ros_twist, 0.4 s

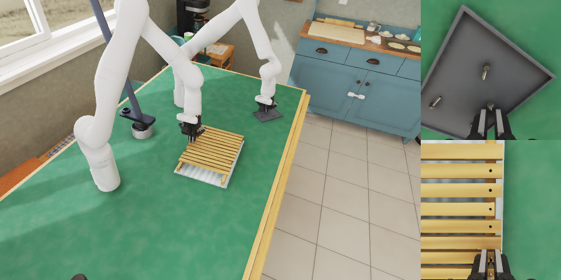R 280 5 80, 0 -3 -100, -100 -8 0, 7. L 521 469 30, 2 34 -94, -100 6 0, 8. Camera 678 -801 889, -26 69 -67, 92 40 5

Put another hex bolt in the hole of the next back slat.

right_twist: {linear: {x: 0.000, y: 0.003, z: -0.011}, angular: {x: 0.00, y: 0.00, z: 0.00}}
right_gripper: {position: 0.007}
left_twist: {linear: {x: 0.000, y: 0.001, z: 0.001}, angular: {x: 0.00, y: 0.00, z: 0.00}}
left_gripper: {position: 0.001}
